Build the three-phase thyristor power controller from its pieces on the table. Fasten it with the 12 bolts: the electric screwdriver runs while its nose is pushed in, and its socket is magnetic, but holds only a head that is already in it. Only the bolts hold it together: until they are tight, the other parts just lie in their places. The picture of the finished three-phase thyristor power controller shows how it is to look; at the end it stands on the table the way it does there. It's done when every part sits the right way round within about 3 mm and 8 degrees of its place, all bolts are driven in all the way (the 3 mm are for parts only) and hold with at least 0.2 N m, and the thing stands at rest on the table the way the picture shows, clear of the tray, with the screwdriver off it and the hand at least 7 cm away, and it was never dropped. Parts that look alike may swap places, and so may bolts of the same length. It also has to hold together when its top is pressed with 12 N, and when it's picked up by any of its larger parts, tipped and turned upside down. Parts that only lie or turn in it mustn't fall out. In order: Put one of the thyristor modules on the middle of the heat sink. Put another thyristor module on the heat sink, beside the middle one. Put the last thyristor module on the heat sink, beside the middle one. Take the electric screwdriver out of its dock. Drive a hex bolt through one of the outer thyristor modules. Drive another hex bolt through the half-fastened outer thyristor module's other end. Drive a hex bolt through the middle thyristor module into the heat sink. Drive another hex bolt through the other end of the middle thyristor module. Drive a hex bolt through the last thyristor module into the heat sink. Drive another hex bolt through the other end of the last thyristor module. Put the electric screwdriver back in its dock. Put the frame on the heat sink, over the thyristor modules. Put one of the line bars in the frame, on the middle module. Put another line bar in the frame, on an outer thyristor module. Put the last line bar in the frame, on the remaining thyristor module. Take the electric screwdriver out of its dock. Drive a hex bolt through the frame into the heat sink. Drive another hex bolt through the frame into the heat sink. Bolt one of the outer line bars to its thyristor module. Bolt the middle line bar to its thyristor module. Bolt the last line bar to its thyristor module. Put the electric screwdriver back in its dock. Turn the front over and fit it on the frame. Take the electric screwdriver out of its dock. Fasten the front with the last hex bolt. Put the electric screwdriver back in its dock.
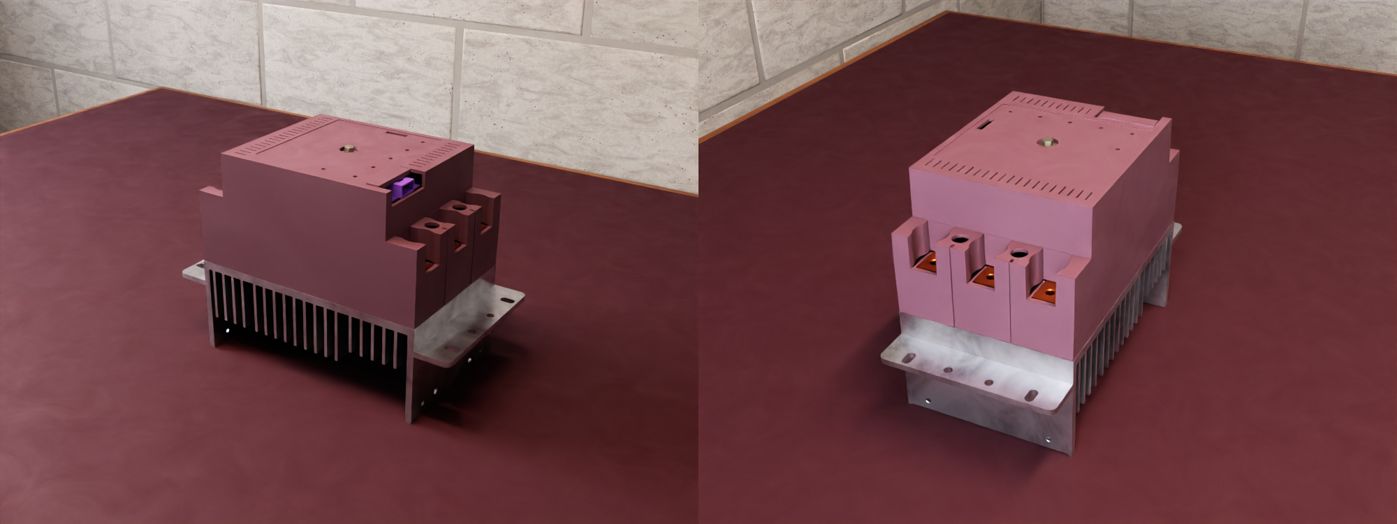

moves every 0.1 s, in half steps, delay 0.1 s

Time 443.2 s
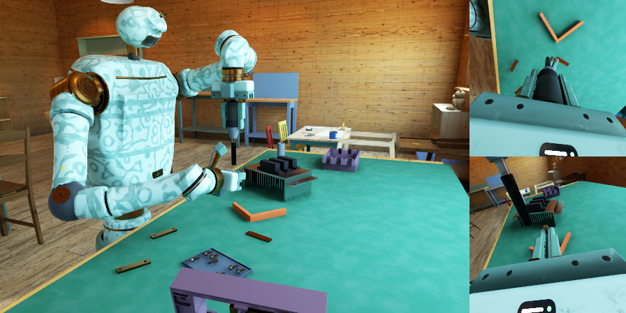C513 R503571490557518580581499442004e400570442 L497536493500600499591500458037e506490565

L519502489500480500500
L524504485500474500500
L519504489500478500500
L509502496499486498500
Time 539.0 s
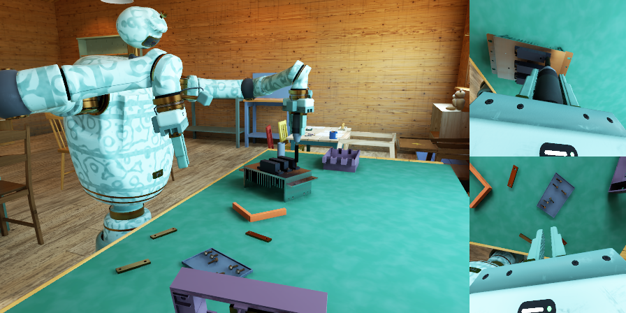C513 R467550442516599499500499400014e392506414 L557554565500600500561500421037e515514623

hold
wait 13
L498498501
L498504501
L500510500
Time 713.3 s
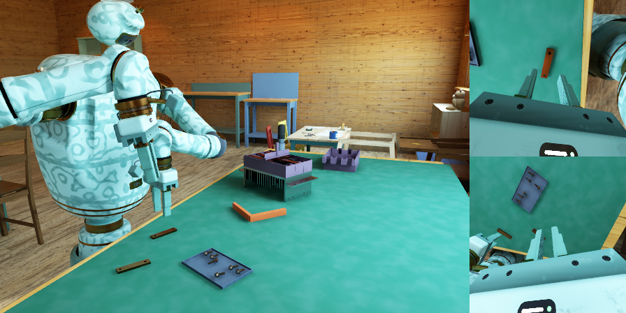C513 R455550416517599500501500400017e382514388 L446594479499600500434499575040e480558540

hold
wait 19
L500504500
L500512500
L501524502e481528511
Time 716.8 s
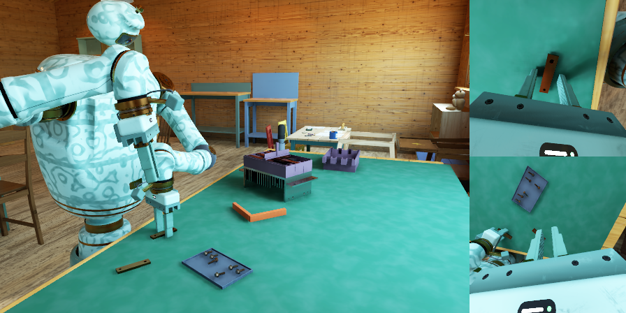C513 R455550416517599500501500400017e382514388 L446610479500600500434500575025e470570546

hold
hold
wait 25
L500494500
L500486500
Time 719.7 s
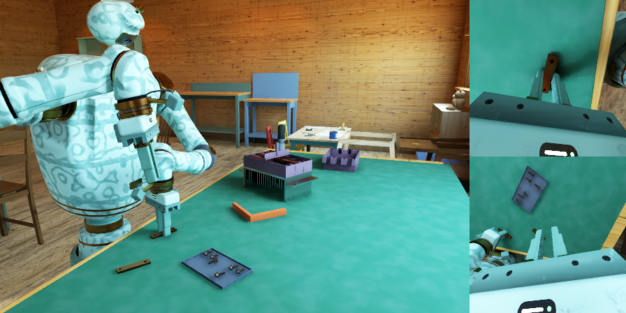C513 R455550416517599500501500400017e382514388 L446609479500600500434500575017e470570545

L501472502
L502460504500498500500e519482494
L514452512500492500500
L527450521500486500500
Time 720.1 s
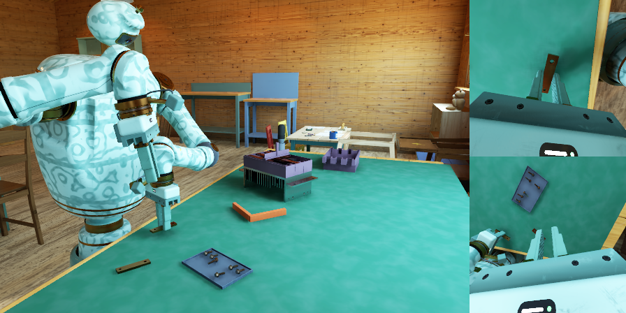C513 R455550416517599500501500400017e382514388 L446604479500600500433500574017e473567544

L544450538500478500500
L561452550500470500500
L571456554503466501500
L576460556503464501500
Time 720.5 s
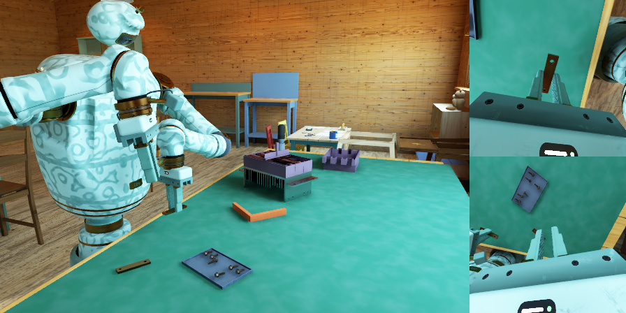C513 R455550416517599500501500400017e382514388 L456593487500600499422501563017e485558550

L576458556500464500500e544458566
L575456557502462499500
L575458557503462501500
L577460558500462500500
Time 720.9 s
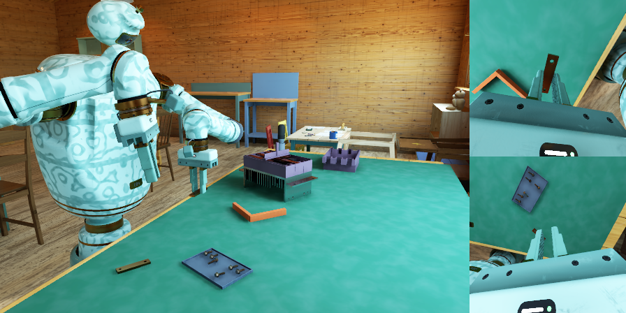C513 R455550417517599500501500400017e382514388 L473584499500600499408501539017e496548565

L580462559500464500500
L578464560502464499500e513464571
L579470562502462499500
L581478561502464499500
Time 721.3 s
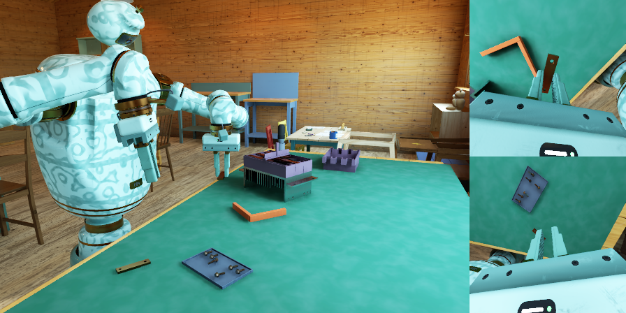C513 R455550417517599500501500400017e382514388 L490575511500600499401500511017e501539581

L581484563502464499500
L580488564500464500500
L579490562500464500500
L579492562501464497500
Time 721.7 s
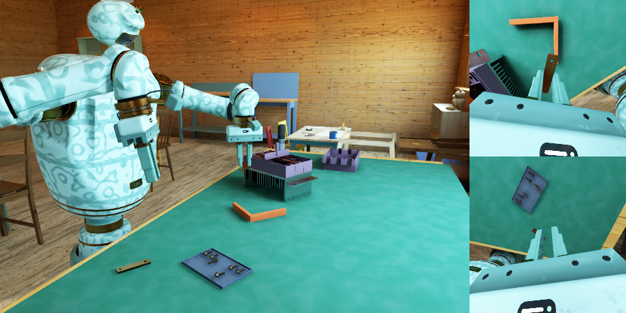C513 R455550416517599500501500400017e382514388 L508572525500600500401500483017e500534595

L579492562501462497500
L579494562500462500500e490496528
L575496559500466500500
L569500555501468497500
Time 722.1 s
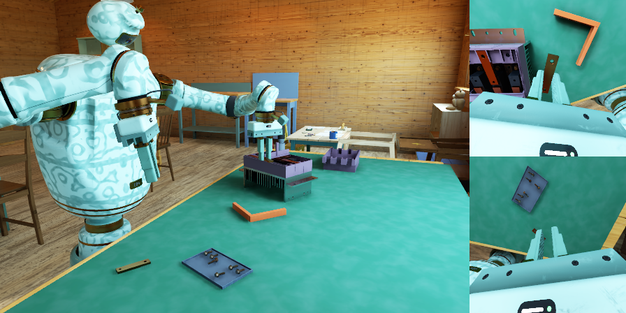C513 R455550416517599500501500400017e382514388 L526570539500600500410499456017e498531604

L555504546501474497500
L538508532501482497500
L520508517
L508508508500498500500
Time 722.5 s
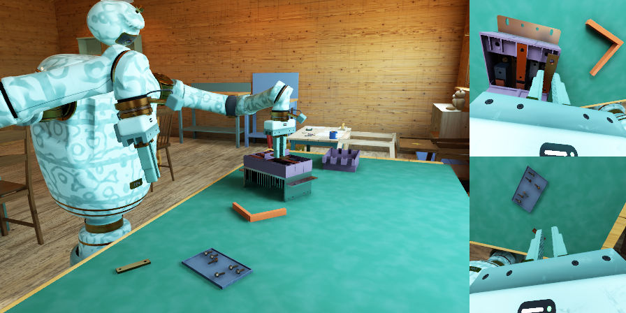C513 R455550417517599500501500400017e382514388 L539571549500600500421500439017e497531606

hold
hold
hold
hold
hold
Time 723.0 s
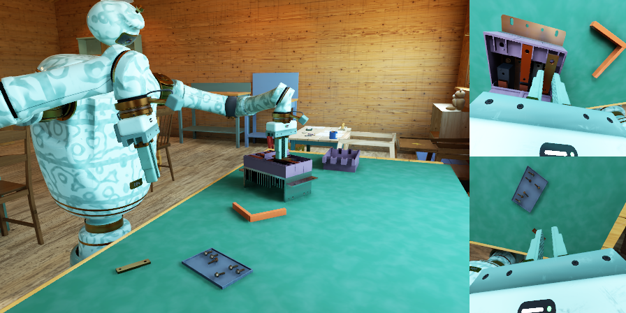C513 R455550417517599500501500400017e382514388 L540572550500600500421500438017e497532606

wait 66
L500504500
L498508501
L498512501500498500500
L498516501
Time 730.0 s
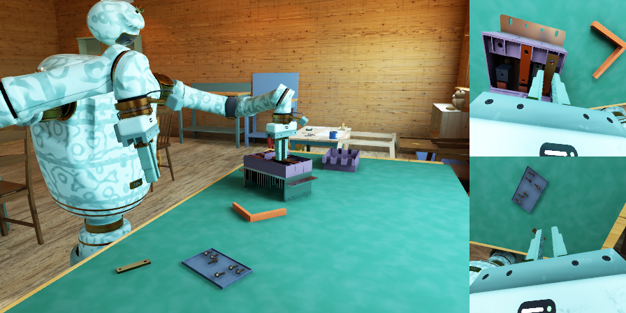C513 R455550416517599500501500400017e382514388 L540574550500600500422500438017e497532606

L497516499
L499510498
L500504500
hold
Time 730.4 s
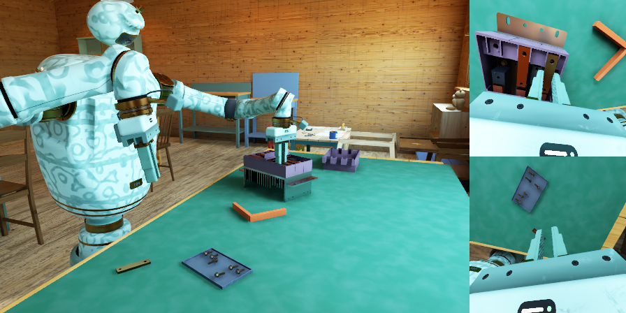C513 R455550416517599500501500400017e382514388 L540577549500600500422500437017e496534606

L499500503
hold
hold
L500500500
hold
L498500501
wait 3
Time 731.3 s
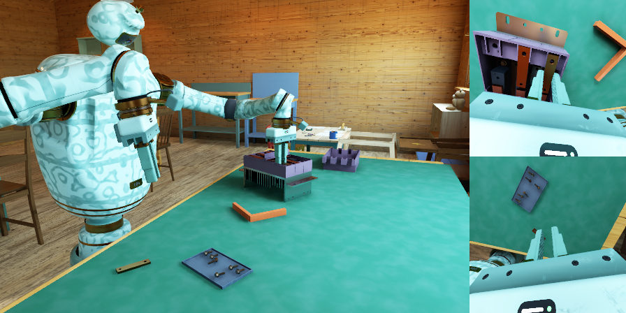C513 R455550416517599500501500400017e382514388 L540577550500600500422500437017e496534606

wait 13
L498500501
L500502500
L500502500
L498504501
hold
L498504501
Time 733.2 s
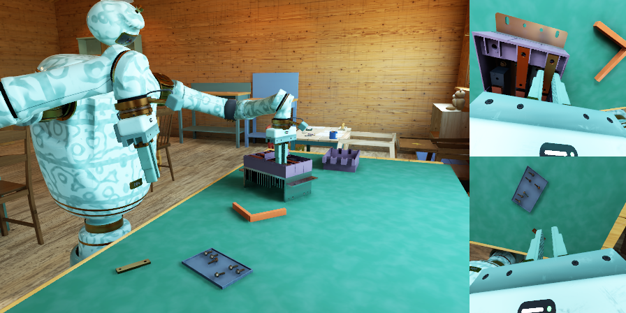C513 R455550416517599500501500400017e382513388 L540578549500600500422500438017e496535606

hold
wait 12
L498502501500500500514
L498504501500500500504
hold
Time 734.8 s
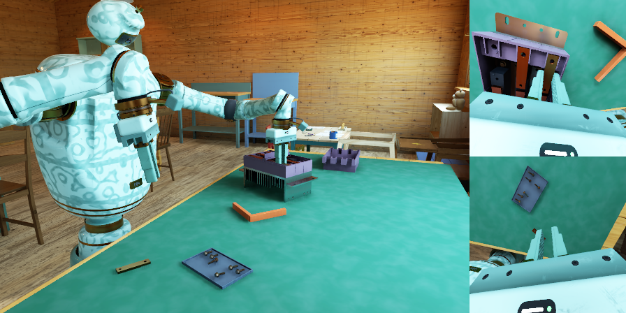C513 R455550416517599500501500400017e382514388 L540578549500600500422500438022e496535606

L496496500
L498488501
L498478501
L498468501
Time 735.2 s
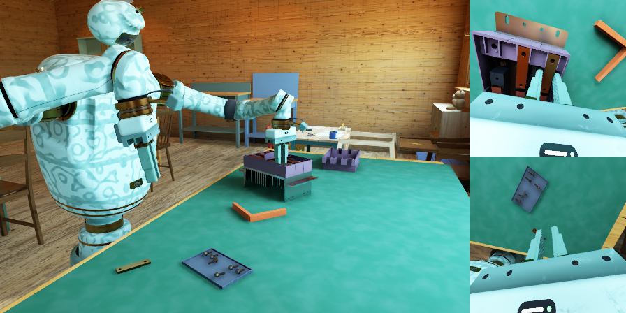C513 R456550417517599500501500400017e382514388 L540578550500600500422500438021e496535606

L498462501
L498460501
L498468501
L501480502
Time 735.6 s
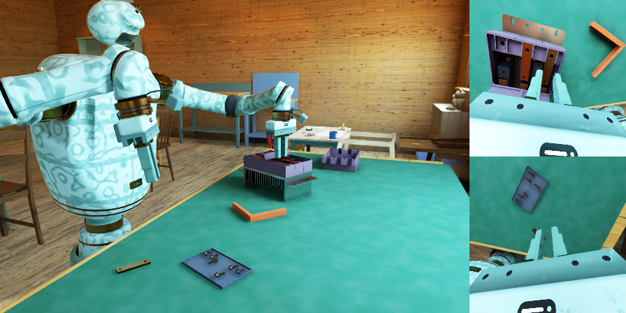C513 R455550416517599500501500400017e382514388 L540570549500600500422500438021e497530607

L502488499
hold
hold
hold
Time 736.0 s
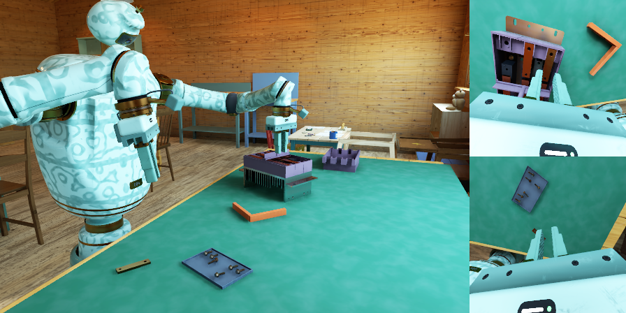C513 R455550416517599500501500400017e382514388 L540567549500600500422500438021e498529606

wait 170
B501503500
B502510500
B505520500
B508530500
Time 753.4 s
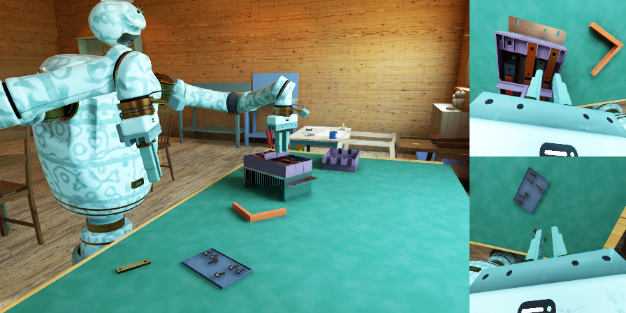C513 R457550419517599501501500400017e383514390 L541567551500600500422500438021e499529608

B510539500
B512548500
B514554499
B515559499
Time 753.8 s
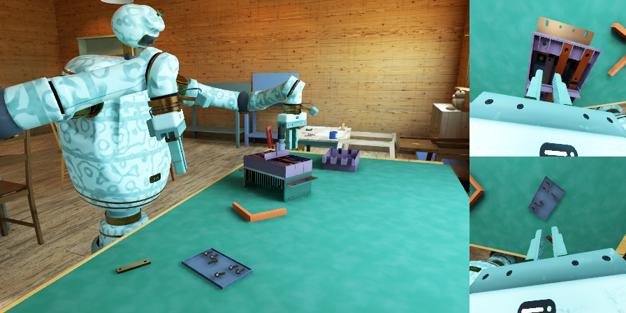C513 R470550434517599500501500400017e394514404 L554567567500600500422500438021e510529622

L501500502 B515562500
B516563500
B516562500
B515559500
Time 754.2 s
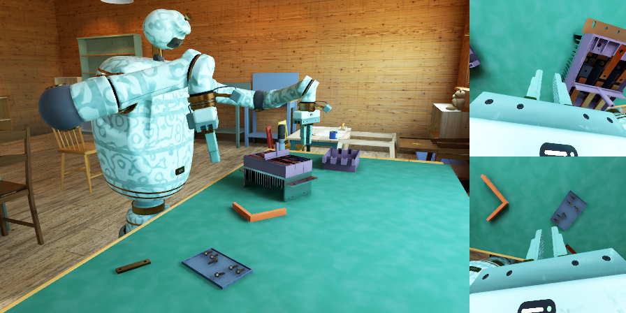C513 R488550456517599500501500400017e411514425 L572567589500600500422500438021e528529643

B514555500
B513549499
L497498499 B511541499
B508532500
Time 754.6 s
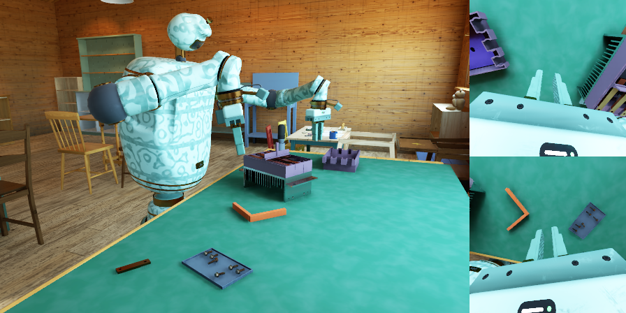C513 R503550474517599500501500400017e427514444 L588567607500600500422500438021e544529662

B505522500
B503511500
hold
hold
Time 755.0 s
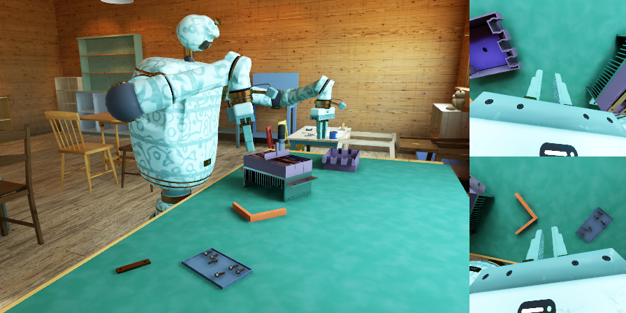C513 R508550481517599500501500400017e434513453 L593567614500600500422500438021e551529670

hold
hold
hold
hold
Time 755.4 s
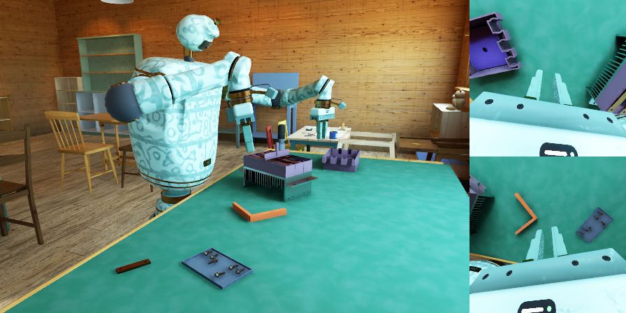C513 R508550481517599500501500400017e434514453 L593567613500600500422500438021e551529670

hold
hold
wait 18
R495502498500504500523
R486506493503512501500
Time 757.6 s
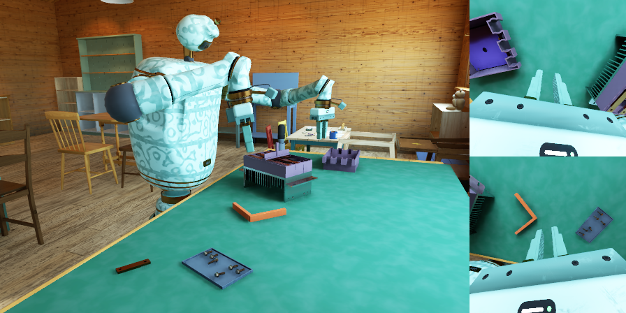C513 R508550480517599500501500400017e434514453 L593567613500600500422500438021e551529670

R472516486505526502500
R455526476506542504500
R442534466509556505500
R433540461511566504500
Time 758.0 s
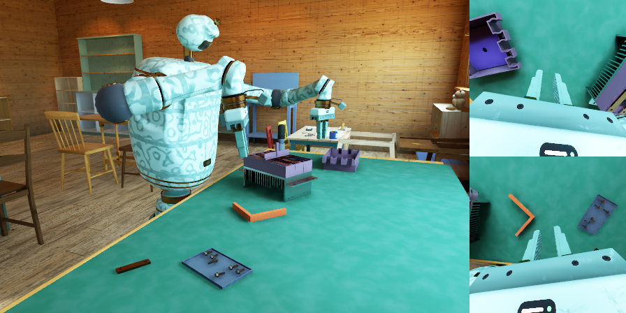C513 R502554477515599500481503402039e427514452 L593567613500600500422500438021e551529670

R426542455511572504500
R426540454509572505500
R426540454509572507500
R428542455509572507500
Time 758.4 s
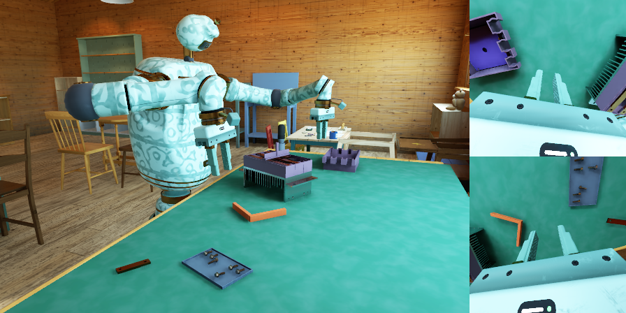C513 R486563468512599500433508426040e408512455 L593567613500600500422500438021e551529670

R428542455507572506500
R428542453507574506500
R426542454505574507500
R426542454504572505500
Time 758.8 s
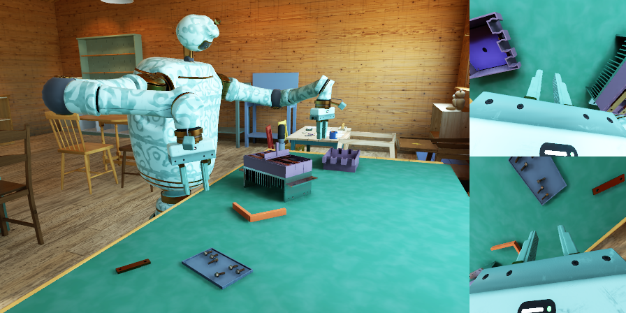C513 R471573458508600502404508474040e394509461 L593567613500600500422500438021e551529670

R428540455504572505500e458488524
R428540453504574505500
R428540453502572506500
R429542456501572506500
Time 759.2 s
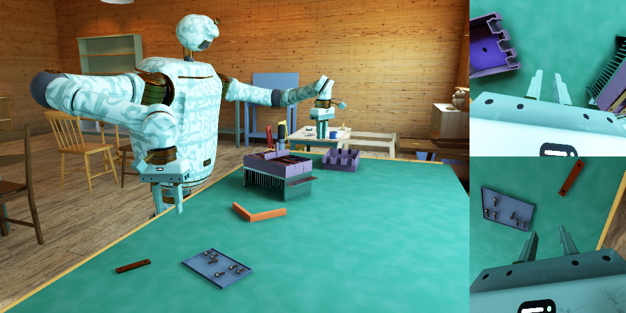C513 R455582448505600502405504531040e385505466 L593567613500600500422500438021e551529670

R435540460501568506500
R439536465500562504500e489498509
R451526473499548503500
R468516481499530503500
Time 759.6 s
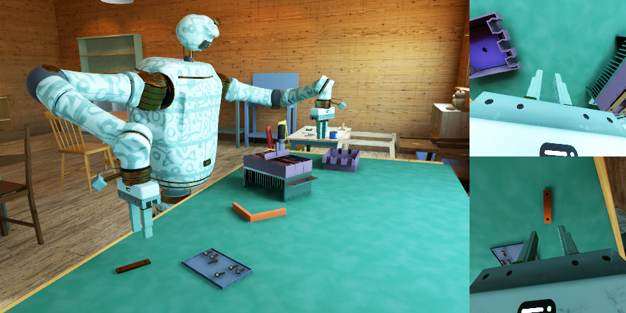C513 R440591439501600502434500575040e382503469 L593567613500600500422500438021e551529670

R483508490501516502500
R494502496500506500500
hold
hold
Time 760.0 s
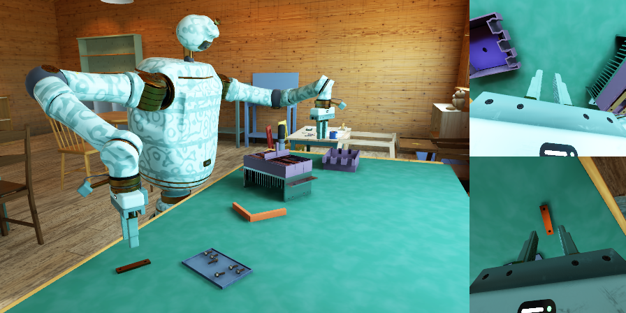C513 R435594436501600502446499584040e381503469 L593567613500600500422500438021e551529670

hold
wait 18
R500502500
R500510500
R498520501
